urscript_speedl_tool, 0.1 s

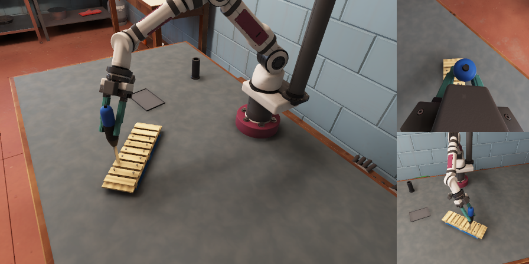R -231 507 582, -18 82 -55, -95 0 32, 34. Camera 685, 3 66 75, 100 -4 0

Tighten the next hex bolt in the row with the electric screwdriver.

speedl(in_tool([0.000, 0.000, 0.000, 0.00, 0.00, 0.00]), a=5)
rq_move(255)
